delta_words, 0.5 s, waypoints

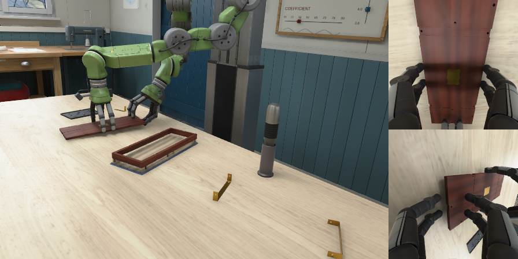R -216 390 1277, -49 81 -32, -68 -58 -44, 45, tips 18 -31 147, 18 30 147, -18 30 147, -18 -31 147. L -341 396 1197, 5 100 4, -54 -1 84, 113, tips 18 65 148, 18 -64 148, -18 -64 148, -18 65 147. Base. Camera 423, 1 32 95, 100 -5 0

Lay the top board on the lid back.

R left 7 near 6 open 1t500500500i500500500m500500500r500500500 L up 3 tipaway 1 tipright 1 close 15t500492502i500516503m500515503r500481503 B500500500
